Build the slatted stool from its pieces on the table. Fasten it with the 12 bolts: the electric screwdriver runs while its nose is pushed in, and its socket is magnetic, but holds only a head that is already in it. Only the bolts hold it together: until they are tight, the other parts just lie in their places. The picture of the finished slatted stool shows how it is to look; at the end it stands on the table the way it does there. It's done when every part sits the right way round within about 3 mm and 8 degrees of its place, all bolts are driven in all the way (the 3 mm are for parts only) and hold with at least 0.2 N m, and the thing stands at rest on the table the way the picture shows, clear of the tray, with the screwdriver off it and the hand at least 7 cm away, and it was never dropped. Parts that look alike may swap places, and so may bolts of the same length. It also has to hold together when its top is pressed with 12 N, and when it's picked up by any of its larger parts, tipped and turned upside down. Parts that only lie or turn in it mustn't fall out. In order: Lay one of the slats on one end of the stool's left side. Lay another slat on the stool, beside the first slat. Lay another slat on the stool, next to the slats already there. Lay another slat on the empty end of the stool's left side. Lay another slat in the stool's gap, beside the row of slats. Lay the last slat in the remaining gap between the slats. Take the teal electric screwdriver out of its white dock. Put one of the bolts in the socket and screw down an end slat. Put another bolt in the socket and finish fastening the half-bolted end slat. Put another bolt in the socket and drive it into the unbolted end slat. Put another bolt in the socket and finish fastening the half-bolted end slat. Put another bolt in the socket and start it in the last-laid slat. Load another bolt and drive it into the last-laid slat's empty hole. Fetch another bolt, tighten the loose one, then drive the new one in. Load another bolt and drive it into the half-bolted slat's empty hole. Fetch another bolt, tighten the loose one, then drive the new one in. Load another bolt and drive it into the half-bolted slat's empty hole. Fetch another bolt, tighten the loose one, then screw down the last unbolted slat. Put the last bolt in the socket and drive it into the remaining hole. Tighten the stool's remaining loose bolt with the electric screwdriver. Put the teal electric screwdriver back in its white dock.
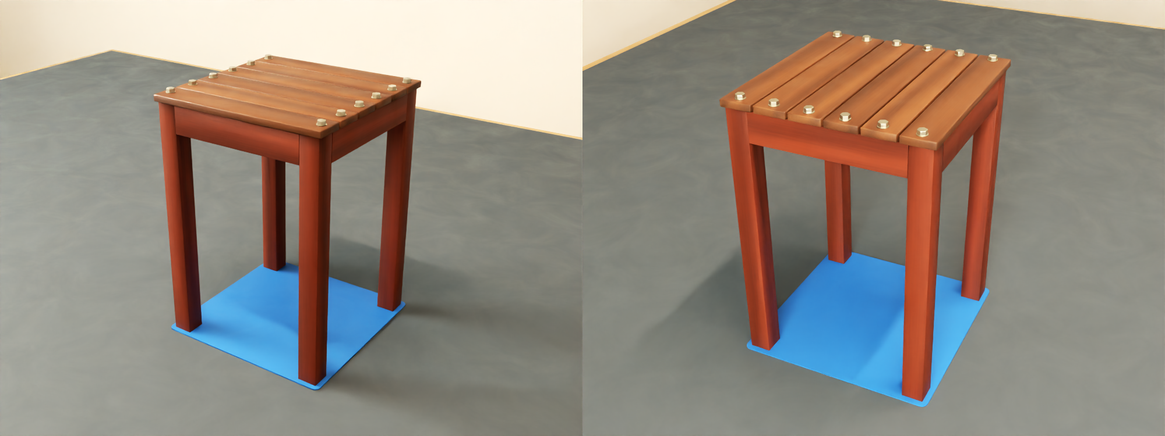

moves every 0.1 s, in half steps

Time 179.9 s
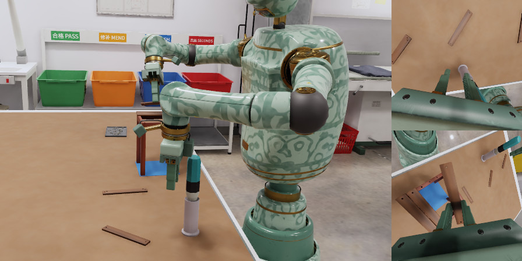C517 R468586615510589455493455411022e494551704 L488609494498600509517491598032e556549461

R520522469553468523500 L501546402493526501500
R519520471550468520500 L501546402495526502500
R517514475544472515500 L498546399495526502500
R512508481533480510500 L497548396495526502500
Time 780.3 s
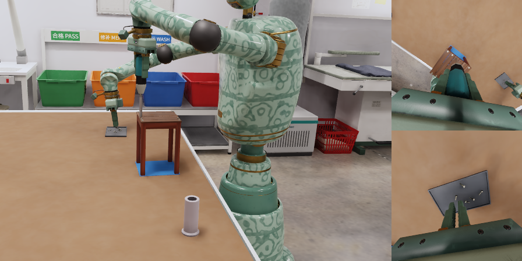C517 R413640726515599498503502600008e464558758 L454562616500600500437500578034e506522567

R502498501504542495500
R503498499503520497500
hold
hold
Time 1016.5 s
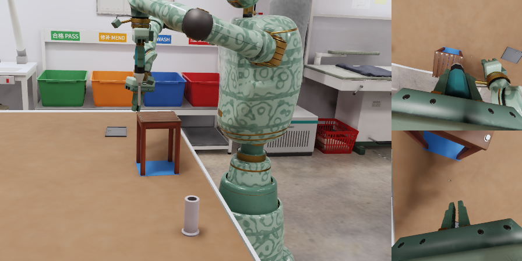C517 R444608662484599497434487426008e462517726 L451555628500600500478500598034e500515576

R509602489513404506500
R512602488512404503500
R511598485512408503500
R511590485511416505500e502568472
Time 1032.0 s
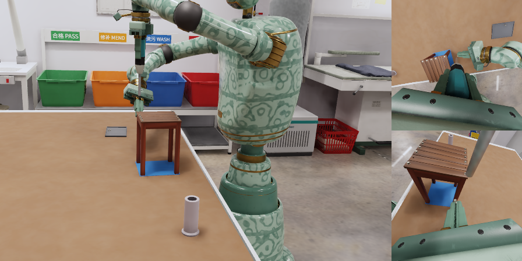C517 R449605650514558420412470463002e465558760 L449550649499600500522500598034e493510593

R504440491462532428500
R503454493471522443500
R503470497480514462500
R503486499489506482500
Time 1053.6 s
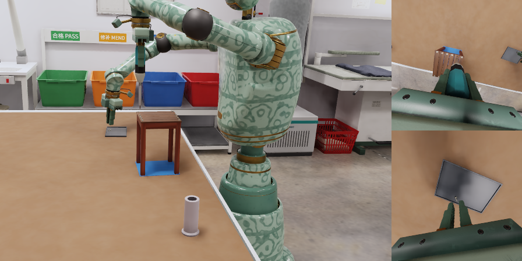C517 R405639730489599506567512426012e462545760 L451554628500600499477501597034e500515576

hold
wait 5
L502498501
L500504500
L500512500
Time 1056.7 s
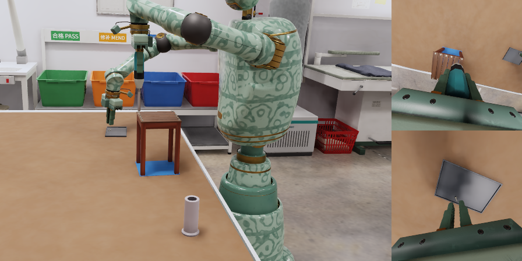C517 R405639730489599506567512426012e462545760 L451560628500600499477501597034e500518576

L502498501
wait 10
L502498501
L502502501
L502502501
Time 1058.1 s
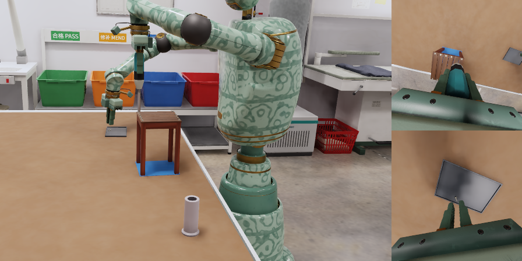C517 R405639730489599506567512426012e462545760 L451561628500600499477501597034e500518576

L502502501
hold
L502500501
hold
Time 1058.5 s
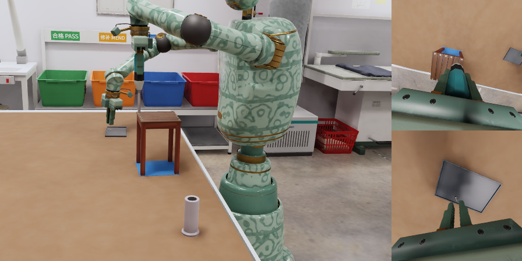C517 R405639730489599506567512426012e462545760 L451561628500600499477501597034e499519576

hold
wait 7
L503498497
L504498495
L503498497
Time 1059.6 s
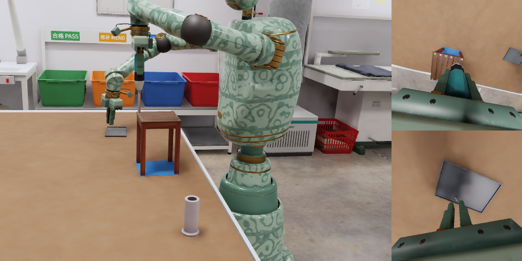C517 R405639730489599506567512426012e462545760 L451561627500600500477500597034e500519575

L503498503
L501498503
L498498499500500500500
L501498498
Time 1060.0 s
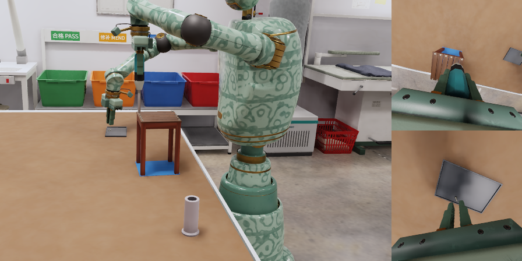C517 R405639730489599506567512426012e462545760 L451561628500600499477501597034e500519575

L504498500
L503498503
L498500504
hold
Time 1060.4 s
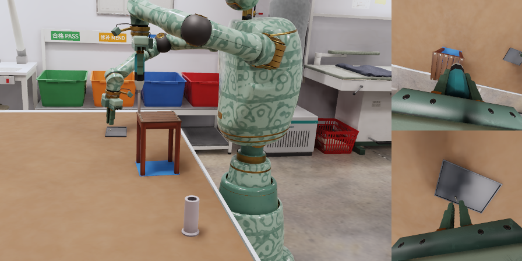C517 R405639730489599506567512426012e462545760 L451561628500600499477501597034e500519576

L500500500
L503500499
hold
hold
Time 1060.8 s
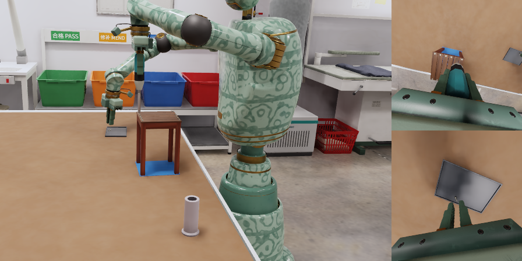C517 R405639730489599506567512426012e462545760 L451561628500600500477500597034e500519575

hold
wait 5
L503500499
L503498499
L499498502
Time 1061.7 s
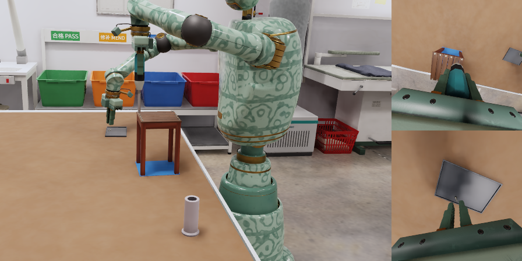C517 R405639730489599506567512426012e462545760 L451561627500600500477500597034e500519575

hold
L501500498
hold
L503498497
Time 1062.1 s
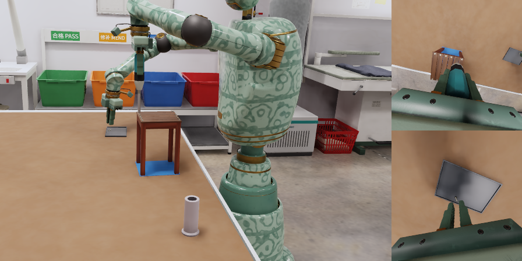C517 R405639730489599506567512426012e462545760 L451561627500600500477500597034e500519575

L504498502
L498498504
L497498503
L500500500
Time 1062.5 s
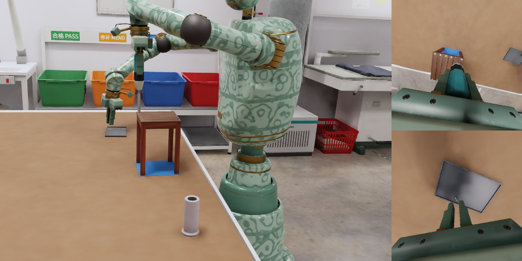C517 R405639730489599506567512426012e462545760 L450561628501600499477501597034e499519576

hold
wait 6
R500500500
hold
L501496498
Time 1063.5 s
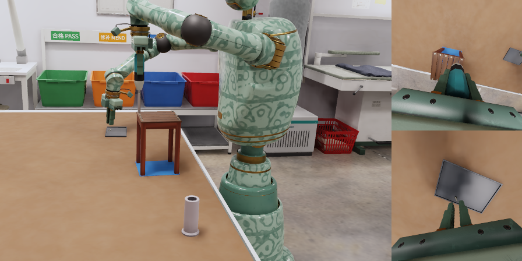C517 R405639730489599506567512426012e462545760 L451561627500600500477500597034e500519575

L501492498
hold
L503494499
L503498499
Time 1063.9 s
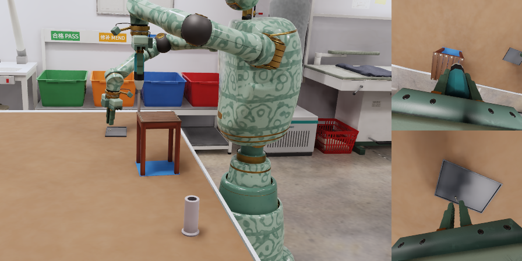C517 R405639730489599506567512426012e462545760 L451561627500600500477500597034e500519575

L502500501
hold
hold
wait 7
L503496503
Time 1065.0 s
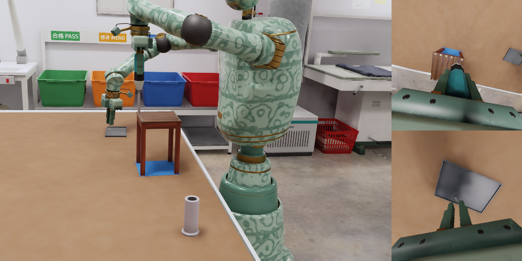C517 R405639730489599506567512426012e462545760 L451561627500600500477500597034e500519575

L502496505
L502496501
L500496496
L503498497
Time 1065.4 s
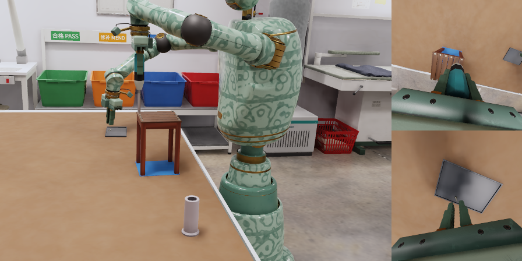C517 R405639730489599506567512426012e462545760 L451561627500600500477500597034e500519575

L505498502
L503498503
L497498501
L501498498
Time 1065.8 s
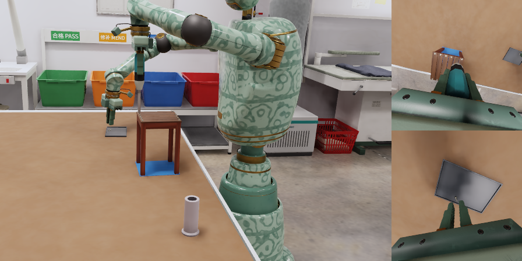C517 R405639730489599506567512426012e462545760 L451561627500600500477500597034e500519575

L506498496
L505498498
L502498501
hold
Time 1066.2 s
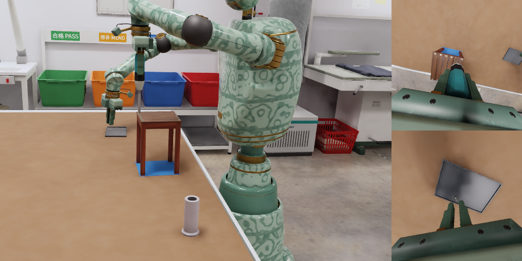C517 R405639729489599506567512426012e462545760 L451561627500600500477500597034e500519575

hold
hold
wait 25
L502500501
L500502500
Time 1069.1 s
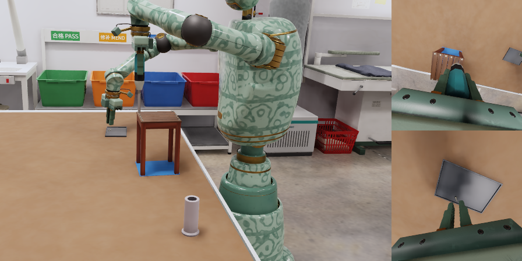C517 R405639730489599506567512426012e462545760 L451561627500600500477500597034e500519575

L500506500
L500510500
L500510500
hold
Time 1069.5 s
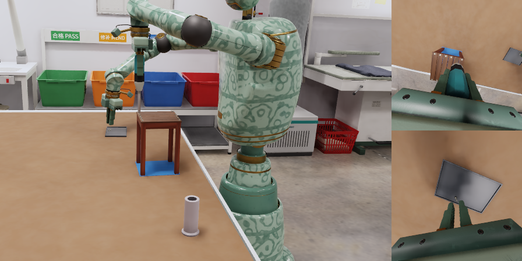C517 R405639730489599506567512426012e462545760 L451562627500600500477500597034e500519575

hold
hold
hold
hold
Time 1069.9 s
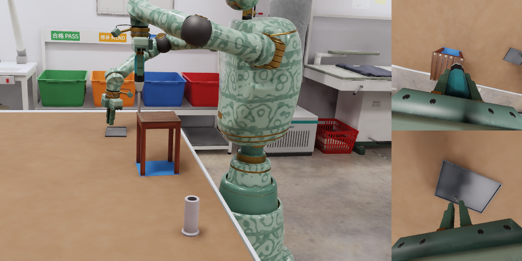C517 R405639730489599506567512426012e462545760 L451562627500600500477500597034e500519575

hold
hold
hold
hold
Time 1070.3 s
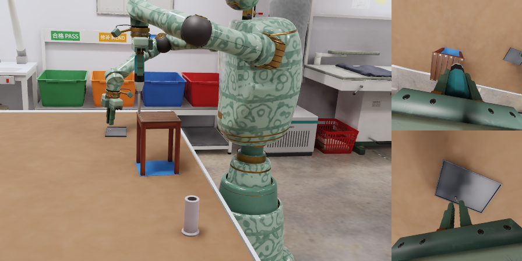C517 R405639730489599506567512426012e462545760 L451562627500600500477500597034e500519575

hold
hold
hold
hold
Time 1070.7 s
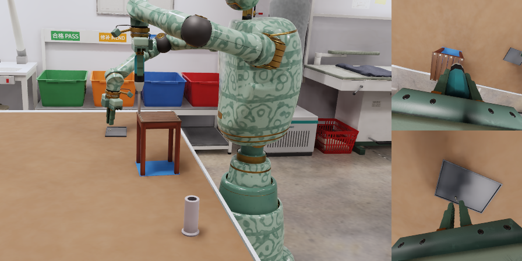C517 R405639730489599506567512426012e462545760 L451562627500600500477500597034e500519575

hold
hold
hold
hold
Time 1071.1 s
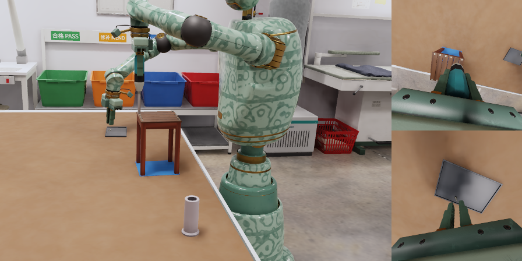C517 R405639730489599506567512426012e462545760 L451562627500600500477500597034e500519575

hold
hold
hold
hold
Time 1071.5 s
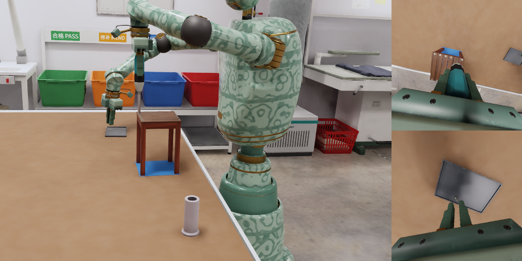C517 R405639730489599506567512426012e462545760 L451562627500600500477500597034e500520575

hold
hold
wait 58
R500502500
R499510502500498500500
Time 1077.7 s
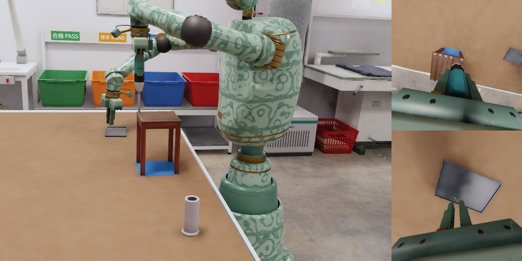C517 R405639730489599506567512426012e462546760 L451562627500600500477500597034e500520575

R499520502502496501500
R498526504502494501500
R498526504500494500500
R498524504500496500500
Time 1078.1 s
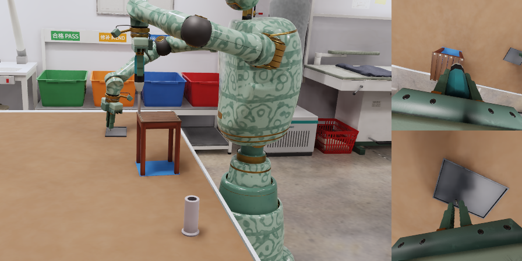C517 R404644730489599506569512429012e462549758 L451562627500600500477500597034e500520575

R499516502
R500510500
R498504499
R500502500
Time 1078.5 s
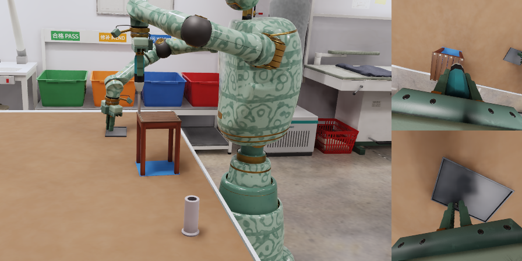C517 R404647731489599506570512429012e462551757 L451562627500600500477500597034e500520575

hold
R502500501500498500497
hold
R500500500500500500509
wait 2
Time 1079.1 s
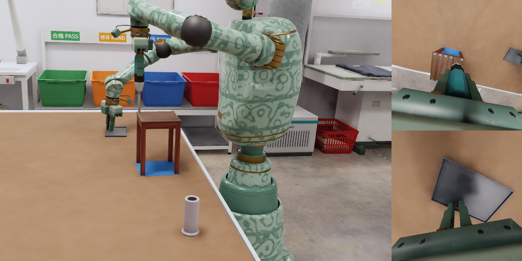C517 R404647731489599506570512430012e462552757 L451562627500600500477500597034e500520575

hold
R501498498500500500497
R501498498500500500509
R500500500500500500497
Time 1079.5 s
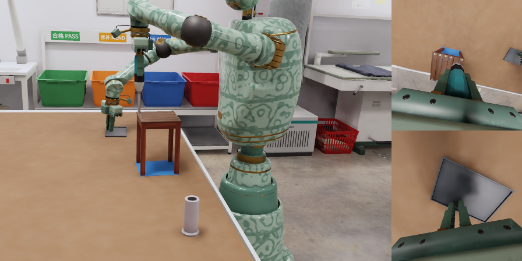C517 R404647730489599506570512430008e462551757 L451562627500600500477500597034e500520575

R500500500500500500497
hold
hold
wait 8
R504500502
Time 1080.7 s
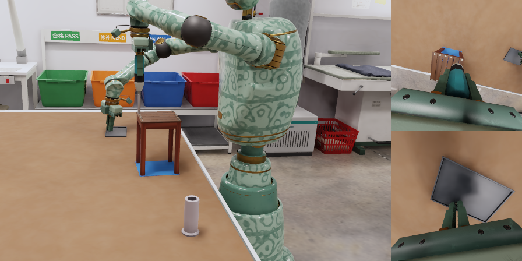C517 R404647730489599506570512430006e462552757 L451562627500600500477500597034e500520575

R505500502
R508500501
R508500501
R510500502
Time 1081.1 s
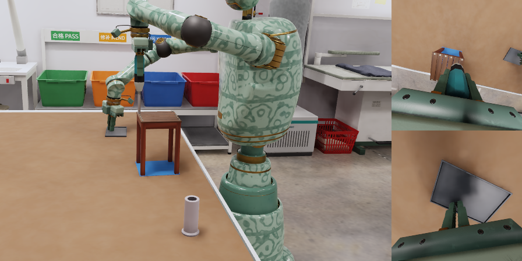C517 R406647731489599506570512430006e462551758 L451562627500600500477500597034e500520575

R512500503
R512500503e506504516
R509500504
hold
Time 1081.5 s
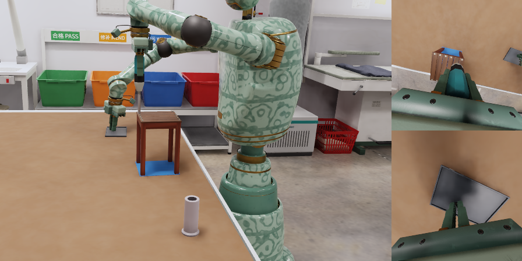C517 R408647731489599506570512430006e463551761 L451562627500600500477500597034e500520575

R502500501500500500505
hold
hold
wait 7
R503496499 L502502501
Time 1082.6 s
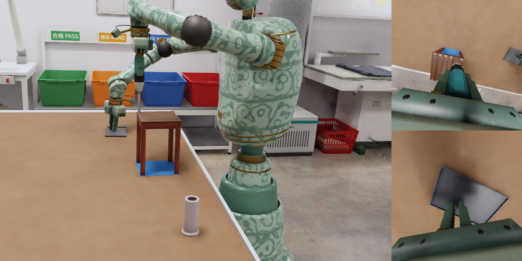C517 R408647731489599506570512430012e463551761 L451562627500600500477500597034e500520575

R503490499500500500497 L502500501
R501482498496500500506 L500498500
R501474498488500501500 L500498500
R499472497482500501500
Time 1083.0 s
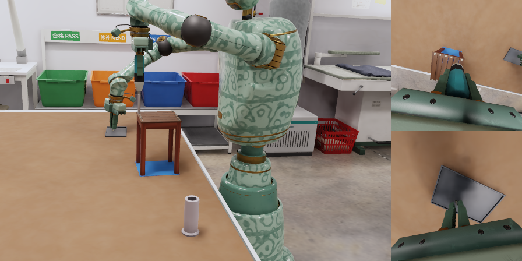C517 R408644731488599503570510429008e464549764 L451562627500600500477500597034e500519575

R498476499478498501500
R496480498479498502500
R498486499484500502500
hold
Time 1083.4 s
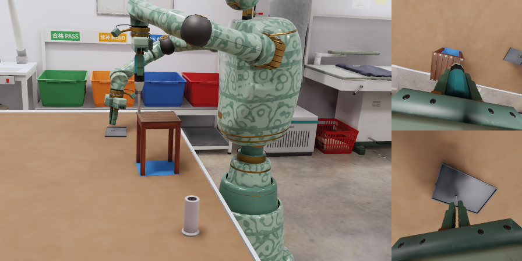C517 R407640731487599489570501429008e466548771 L451562628500600499477501597034e500519575

hold
hold
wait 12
R502504501
R500510500500502500500
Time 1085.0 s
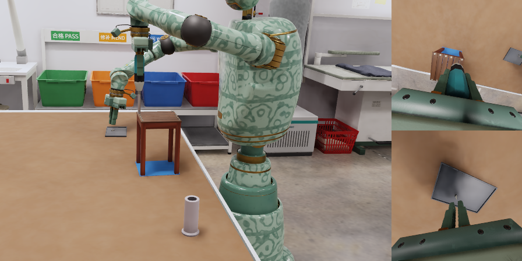C517 R407640731487598488570500429008e467549771 L451562627500600500477500597034e500519575

R498518499500506500500
R496526498500508500500
R497528497500506500500
R496522498
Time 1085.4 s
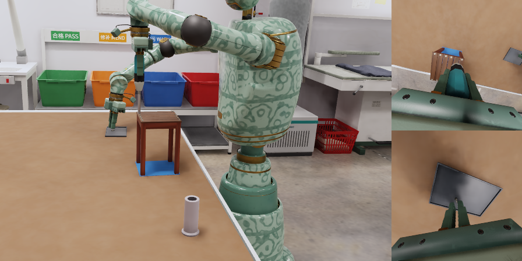C517 R406645730487599489567500426008e466552769 L451562627500600500477500597034e500519575

R498516499500502500500
R499510497
hold
hold
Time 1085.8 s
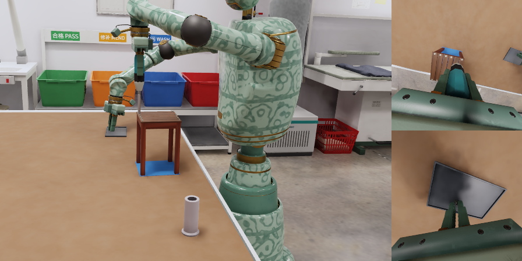C517 R406647730487599489566500425008e466554767 L451562628500600500477500597034e500519575

R502500501500500500492
hold
hold
hold
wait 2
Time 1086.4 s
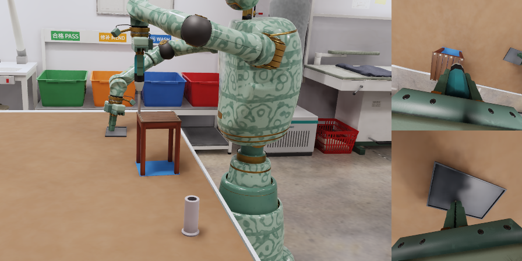C517 R406647730487599489566500425002e466554767 L451562627500600500477500597034e500519575

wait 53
R502496501
R502488501
R504472502499498502500
R504452500499496502500
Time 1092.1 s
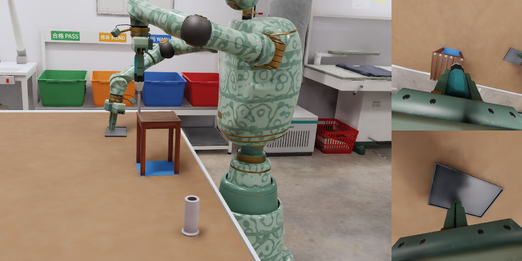C517 R407645730487598489567500426002e466552769 L451562627500600500477500597034e500519575

R510438487498482504500
R518432471497462507500
R527438451493440510500
R536446431492420514500
